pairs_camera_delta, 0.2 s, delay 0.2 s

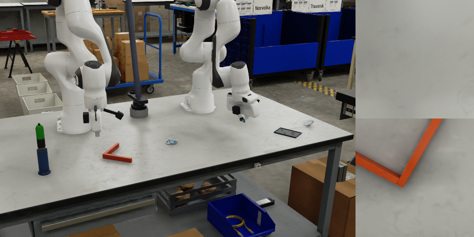R -329 54 1669, -1 94 34, 18 33 -92, 25. L 326 4 2028, 15 92 37, 57 23 -79, 17. Camera 749, 1 -94 -34

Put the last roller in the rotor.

R: position x=+0 y=+0 z=+0 rotation rx=-0.1 ry=+0.1 rz=-0.1 | L: position x=-86 y=+16 z=-48 rotation rx=+1.1 ry=+5.7 rz=+0.2 grip=-17
